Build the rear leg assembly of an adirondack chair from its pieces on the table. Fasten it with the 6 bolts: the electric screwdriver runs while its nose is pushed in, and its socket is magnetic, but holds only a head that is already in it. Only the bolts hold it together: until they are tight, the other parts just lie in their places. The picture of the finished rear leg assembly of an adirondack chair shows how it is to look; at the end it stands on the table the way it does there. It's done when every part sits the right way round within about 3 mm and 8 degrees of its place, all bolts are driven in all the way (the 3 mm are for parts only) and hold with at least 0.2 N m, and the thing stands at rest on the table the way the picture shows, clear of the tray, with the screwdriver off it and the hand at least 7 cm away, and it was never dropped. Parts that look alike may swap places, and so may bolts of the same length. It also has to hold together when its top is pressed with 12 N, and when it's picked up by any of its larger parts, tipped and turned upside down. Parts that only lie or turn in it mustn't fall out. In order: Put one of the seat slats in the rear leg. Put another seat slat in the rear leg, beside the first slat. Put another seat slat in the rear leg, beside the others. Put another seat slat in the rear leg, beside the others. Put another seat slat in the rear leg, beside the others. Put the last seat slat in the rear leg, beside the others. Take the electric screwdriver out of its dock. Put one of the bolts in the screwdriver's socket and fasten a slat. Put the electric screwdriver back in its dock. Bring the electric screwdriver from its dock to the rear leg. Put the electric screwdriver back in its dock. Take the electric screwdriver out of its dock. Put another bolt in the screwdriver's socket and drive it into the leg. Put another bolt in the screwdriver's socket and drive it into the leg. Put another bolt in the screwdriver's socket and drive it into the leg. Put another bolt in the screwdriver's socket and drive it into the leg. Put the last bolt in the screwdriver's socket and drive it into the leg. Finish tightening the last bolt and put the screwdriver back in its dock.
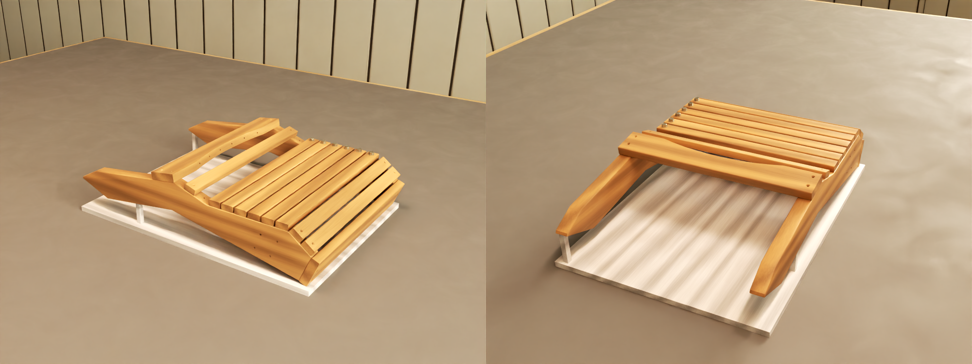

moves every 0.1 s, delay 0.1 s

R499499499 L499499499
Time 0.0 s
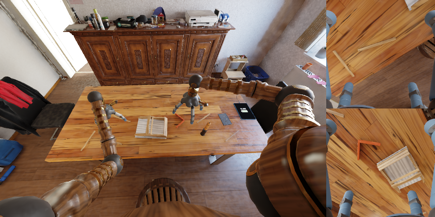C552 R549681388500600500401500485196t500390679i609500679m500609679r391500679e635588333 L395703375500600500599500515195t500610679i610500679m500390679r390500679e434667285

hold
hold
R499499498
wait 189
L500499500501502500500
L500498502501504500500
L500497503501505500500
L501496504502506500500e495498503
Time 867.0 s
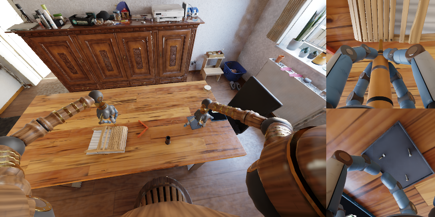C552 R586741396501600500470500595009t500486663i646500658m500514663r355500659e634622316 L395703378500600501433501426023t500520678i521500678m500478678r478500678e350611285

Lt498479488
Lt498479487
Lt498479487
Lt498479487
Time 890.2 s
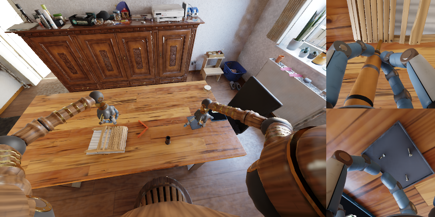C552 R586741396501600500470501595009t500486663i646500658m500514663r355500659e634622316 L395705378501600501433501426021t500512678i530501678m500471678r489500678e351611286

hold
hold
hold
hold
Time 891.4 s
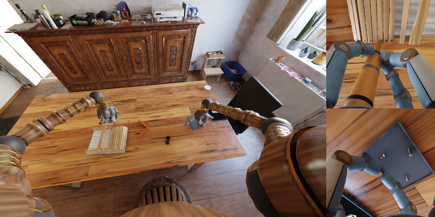C552 R586741396501600500470501595009t500486663i646500658m500514663r355500659e634622316 L395705378501600501433501426021t500512677i530500678m500471678r489500678e351611286

hold
hold
hold
hold
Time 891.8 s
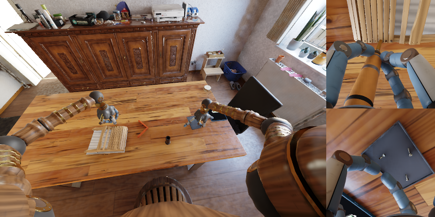C552 R586741396501600500470501595009t500486663i646500658m500514663r355500659e634622316 L395705378501600501433501426021t500512677i530500678m500471678r489500678e351611286

hold
hold
hold
hold
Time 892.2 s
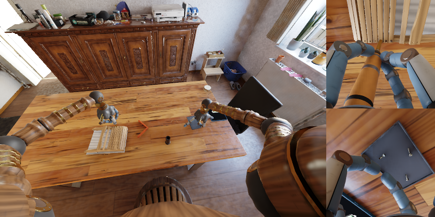C552 R586741396501600500470501595009t500486663i646500658m500514663r355500659e634622316 L395705378501600501433501426021t500512677i530500678m500471678r489500678e351611286

Lr518501489
hold
hold
hold
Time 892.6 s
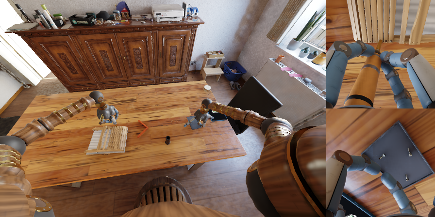C552 R586741396501600500470501595009t500486663i646500658m500514663r355500659e634622316 L395705378501600501433501426021t500512677i530500678m500471678r489500678e351611286

Lm501519490
hold
hold
hold
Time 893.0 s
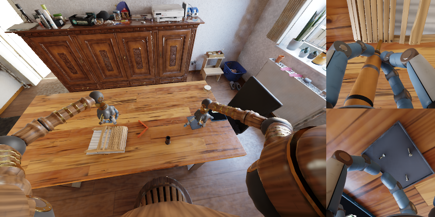C552 R586741396501600500470501595009t500486663i646500658m500514663r355500659e634622316 L395705378501600501433501426021t500512678i530500678m500471678r489500678e351611286

hold
hold
hold
Li482497491
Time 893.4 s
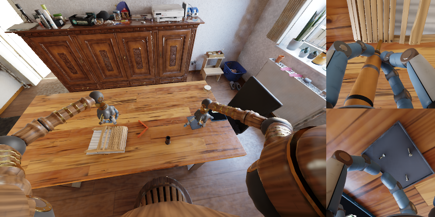C552 R586741396501600500470501595009t500486663i646500658m500514663r355500659e634622316 L395705378501600501433501426021t500512678i530500678m500471678r489500678e351611286

hold
hold
hold
Lt500491495
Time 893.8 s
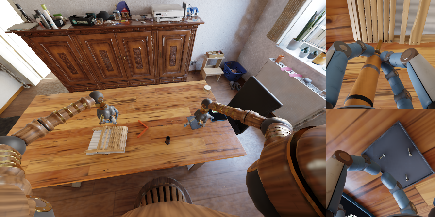C552 R586741396501600500470501595009t500486663i646500658m500514663r355500659e634622316 L395705378501600501433501426021t500512677i530500678m500471678r489500678e351611286

hold
Li481497491
Lm502519491
hold
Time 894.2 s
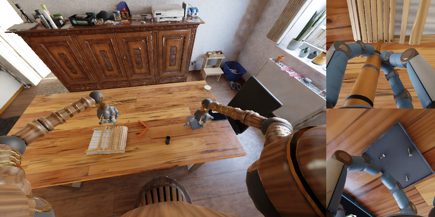C552 R586741396501600500470501595009t500486663i646500658m500514663r355500659e634622316 L395705378501600501433501426021t500512678i530500678m500471678r489500678e351611286

hold
Lm502519490
hold
hold
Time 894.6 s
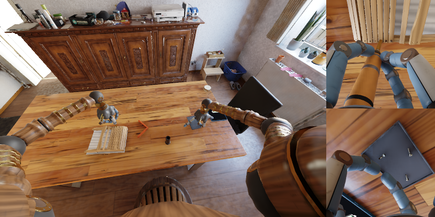C552 R586741396501600500470501595009t500486663i646500658m500514663r355500659e634622316 L395705378501600501433501426021t500512678i530500678m500471678r489500678e351611286

hold
hold
hold
hold
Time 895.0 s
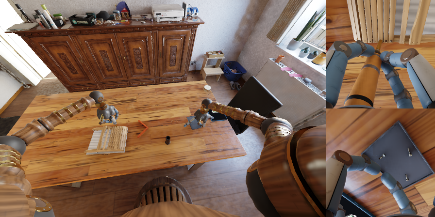C552 R586741396501600500470501595009t500486663i646500658m500514663r355500659e634622316 L395705378501600501433501426021t500512678i530500678m500471678r489500678e351611286

hold
Lr517501490
hold
hold
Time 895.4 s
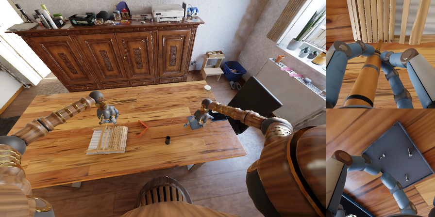C552 R586741396501600500470501595009t500486663i646500658m500514663r355500659e634622316 L395705378501600501433501426021t500512678i530500678m500471678r489500678e351611286

hold
hold
hold
hold
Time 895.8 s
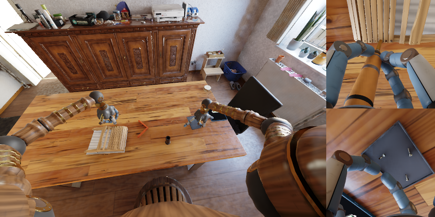C552 R586741396501600500470501595009t500486663i646500658m500514663r355500659e634622316 L395705378501600501433501426021t500512678i530500678m500471678r489500678e351611286

hold
hold
hold
hold
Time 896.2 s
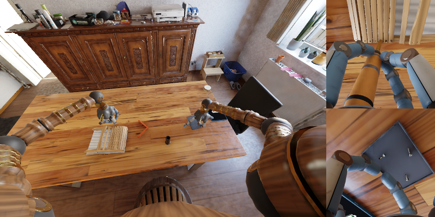C552 R586741396501600500470501595009t500486663i646500658m500514663r355500659e634622316 L395705378501600501433501426021t500512678i530500678m500471678r489500678e351611286

hold
Li481497490
hold
hold
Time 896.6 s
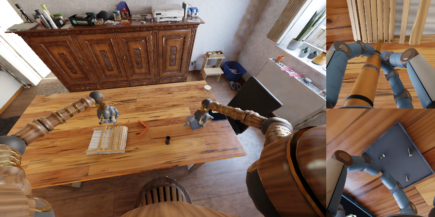C552 R586741396501600500470501595009t500486663i646500658m500514663r355500659e634622316 L395705378501600501433501426021t500512678i530500678m500471678r489500678e351611286

hold
hold
hold
hold
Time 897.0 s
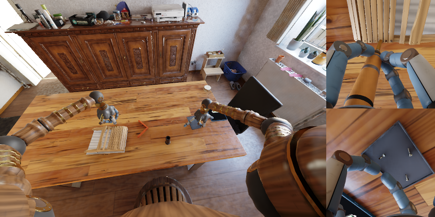C552 R586741396501600500470501595009t500486663i646500658m500514663r355500659e634622316 L395705378501600501433501426021t500512678i530500678m500471678r489500678e351611286

hold
Lm503519490
hold
hold
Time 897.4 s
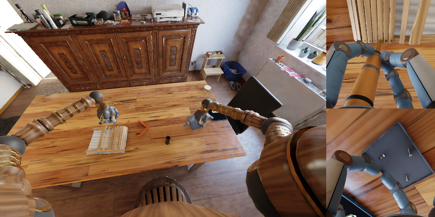C552 R586741396501600500470501595009t500486663i646500658m500514663r355500659e634622316 L395705378501600501433501426021t500512678i530500678m500471678r489500678e351611286

hold
hold
hold
hold
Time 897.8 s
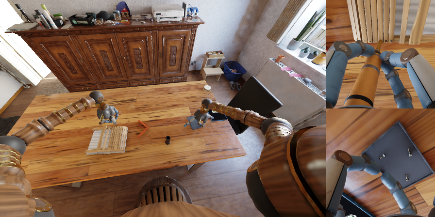C552 R586741396501600500470501595009t500486663i646500658m500514663r355500659e634622316 L395705378501600501433501426021t500512678i530500678m500471678r489500678e351611286

hold
hold
Li481496490
hold
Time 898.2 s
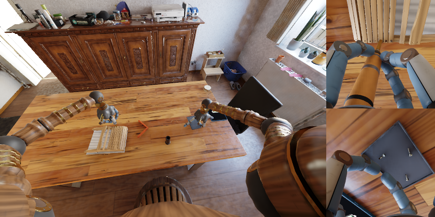C552 R586741396501600500470501595009t500486663i646500658m500514663r355500659e634622316 L395705378501600501433501426021t500512678i530500678m500471678r489500678e351611286

hold
hold
hold
hold
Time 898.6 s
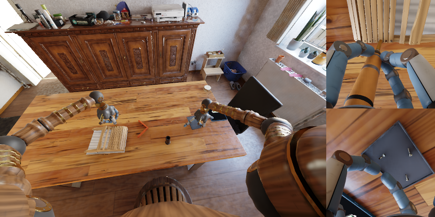C552 R586741396501600500470501595009t500486663i646500658m500514663r355500659e634622316 L395705378501600501433501426021t500512678i530500678m500471678r489500678e351611286

hold
hold
hold
hold
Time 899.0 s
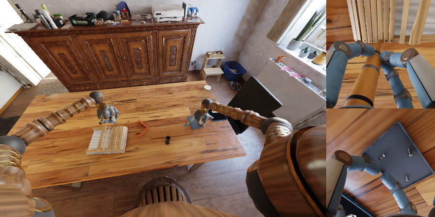C552 R586741396501600500470501595009t500486663i646500658m500514663r355500659e634622316 L395705378501600501433501426021t500512678i530500678m500471678r489500678e351611286

Lm503520490
hold
hold
hold
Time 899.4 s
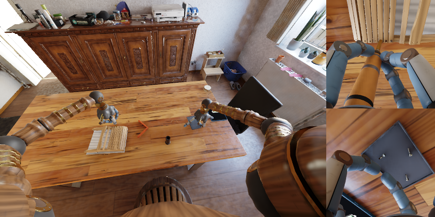C552 R586741396501600500470501595009t500486663i646500658m500514663r355500659e634622316 L395705378501600501433501426021t500512678i530500678m500471678r489500678e351611286

hold
hold
Lt501493496i483496492m503517491r514501492
Lt500495497i486496493m503515492r511501494
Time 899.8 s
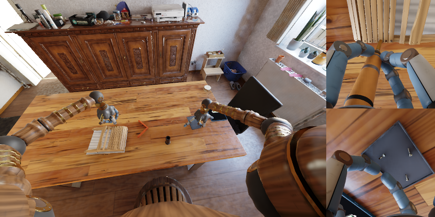C552 R586741396501600500470501595009t500486663i646500658m500514663r355500659e634622316 L395705378501600501433501426021t500512678i530500678m500471678r489500678e351611286

Lt500497498i488496494m502513493r509501495
L499498499t500497499i489496495m502512494r507501496
L498498499t500498499i490497495m502511495r506501497
L497498499i490497496m502510495
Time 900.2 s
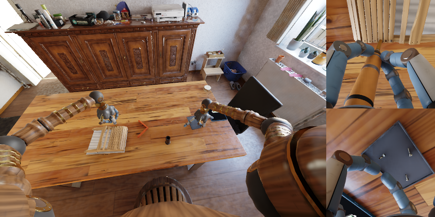C552 R586741396501600500470501595009t500486663i646500658m500514663r355500659e634622316 L395705378501600501433501426022t500513678i530500678m500471678r488501679e351611286

L496498499i491497496
L496498499m502509496r505500497
L496498499
L496498499
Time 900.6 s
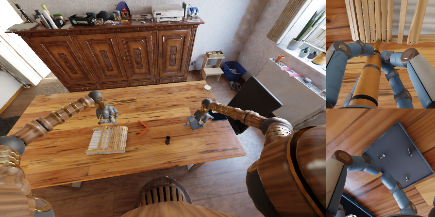C552 R586741396501600500470500595009t500486663i646500658m500514663r355500659e634622316 L393705378501600501433501426023t500513678i530500678m500471678r488501679e350611285

L496498499i492498496
L497498499m502509496r505500498
L498498499500500501500
L499498499501500503500i492498497
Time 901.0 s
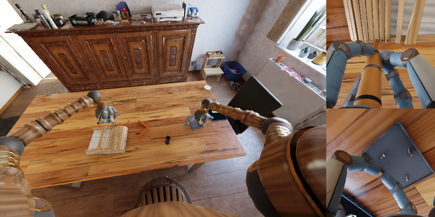C552 R586741396501600500470501595009t500486663i646500658m500514663r355500659e634622316 L392705378501600500433501426023t500513678i531500678m501471678r488501679e350611285

L500499499501500504500
L500499499500500504500
L500499499500500504500
L500499499500500504500
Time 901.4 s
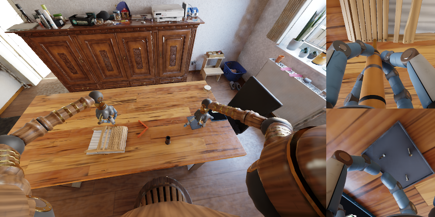C552 R586741396501600500470500595009t500486663i646500658m500514663r355500659e634622316 L392705379496600501433498426023t500513678i531500678m501471678r488501679e350610286

L500499499500500504500
L500499498500500504500
L501499498501500503500
L501499499501500502500m502508496
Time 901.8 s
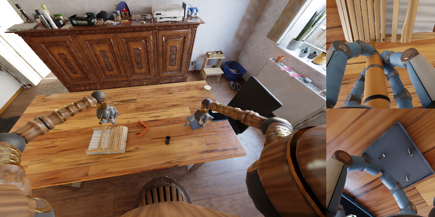C552 R586741396501600500470501595009t500486663i646500658m500514663r355500659e634622316 L392704378491600501433494426023t500513678i531500678m501471678r488501679e351609288

L500499499500500502500
hold
hold
hold
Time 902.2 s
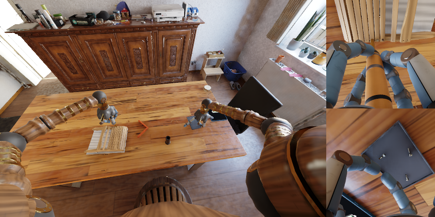C552 R586741396501600500470500595009t500486663i646500658m500514663r355500659e634622316 L392704379489599501434493426023t500513678i530501678m501471678r488501679e351609288

hold
hold
hold
hold
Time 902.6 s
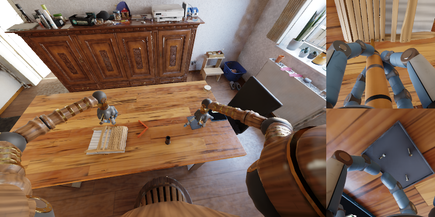C552 R586741396501600500470500595009t500486663i646500658m500514663r355500659e634622316 L392704379489599501434493426023t500513678i530501678m501471678r488501679e351609288

Lm501508497
hold
hold
hold
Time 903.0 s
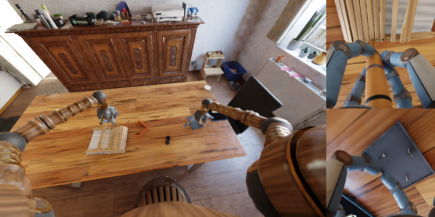C552 R586741396501600500470500595009t500486663i646500658m500514663r355500659e634622316 L392704378489599501434493426023t500513678i530501678m500471678r488501679e351609288

hold
hold
hold
hold
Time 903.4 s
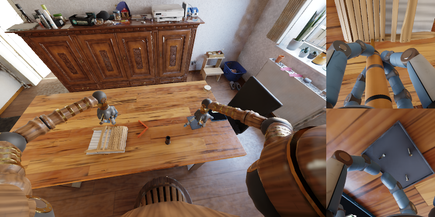C552 R586741396501600500470500595009t500486663i646500658m500514663r355500659e634622316 L392704379489599501434493426023t500513678i530500678m500471678r488501679e351609288

hold
hold
hold
hold
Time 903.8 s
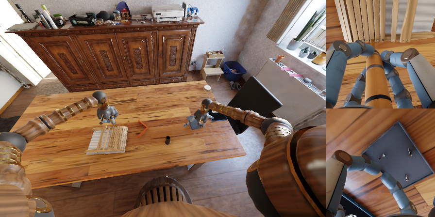C552 R586741396501600500470500595009t500486663i646500658m500514663r355500659e634622316 L392704379489599501434493426023t500513678i530500678m500471678r488501679e351609288

hold
Lr505499497
Lm502508497
hold
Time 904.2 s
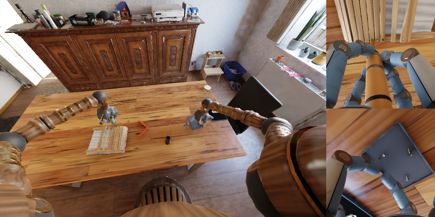C552 R586741396501600500470500595009t500486663i646500658m500514663r355500659e634622316 L392704378489599501434493426023t500513678i530500678m501471678r488500679e351609288

hold
hold
hold
hold
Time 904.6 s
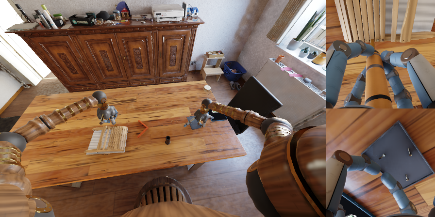C552 R586741396501600500470500595009t500486663i646500658m500514663r355500659e634622316 L392704379489599501434493426023t500513678i530501678m501471678r488500679e351609288

hold
hold
hold
hold
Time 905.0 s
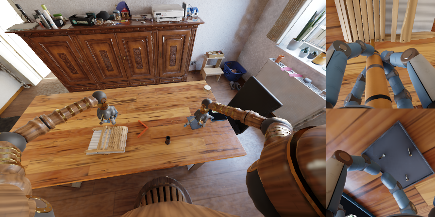C552 R586741396501600500470500595009t500486663i646500658m500514663r355500659e634622316 L392704379489599501434493426023t500513678i530501678m501471678r488500679e351609288

hold
hold
Lr506500497
hold
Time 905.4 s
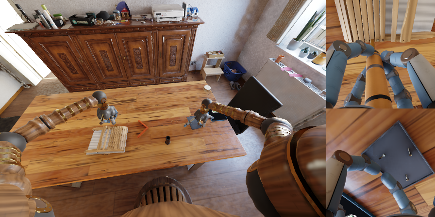C552 R586741396501600500470500595009t500486663i646500658m500514663r355500659e634622316 L392704379489599501434493426023t500513678i530501678m501471678r488500679e351609288

hold
Lt501498499
Lt501498499m501507497
Lt501498499
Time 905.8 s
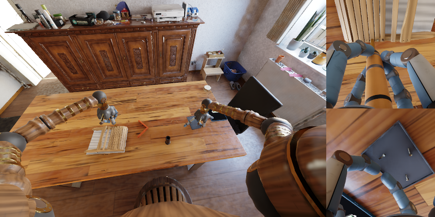C552 R586741396501600500470500595009t500486663i646500658m500514663r355500659e634622316 L392704379489599501434493426023t500513678i530501678m501471678r488501679e351609288

Lt501498499
hold
hold
hold
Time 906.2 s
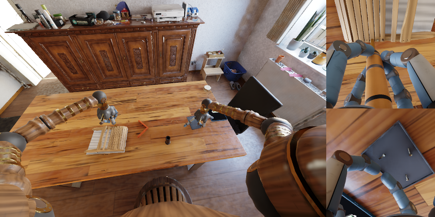C552 R586741396501600500470500595009t500486663i646500658m500514663r355500659e634622316 L392704379489599501434493426023t500513678i530501678m500471678r488501679e351609288

hold
hold
hold
hold
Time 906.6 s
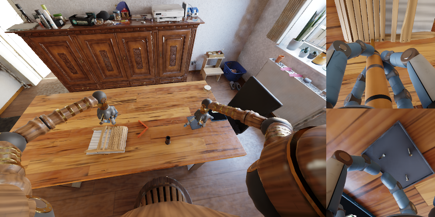C552 R586741396501600500470500595009t500486663i646500658m500514663r355500659e634622316 L392704379489599501434493426023t500513678i530501678m500471678r488501679e351609288

hold
Lt501497499
Lt501497499
Lt501497499
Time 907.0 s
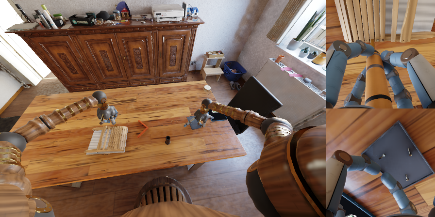C552 R586741396501600500470500595009t500486663i646500658m500514663r355500659e634622316 L392704379489599501434493426023t500513678i530500678m500471678r488501679e351609288

hold
hold
L500500499t501494496i486497493m502513494r512499493
L500501499t501490494i481497491m502518492r518499489
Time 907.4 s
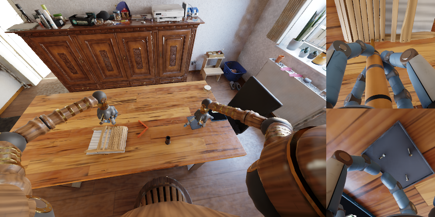C552 R586741396501600500470500595009t500486663i646500658m500514663r355500659e634622316 L392704379489599501434493426023t500513679i530500678m501471678r488500679e351609288

Lt501490493i480497490m502518491r518499488
L500501499t501491495i482497492r517500490
Lt500496498i491499497m501508497r508500496
Lt500500501i500500501m500500501r499500500
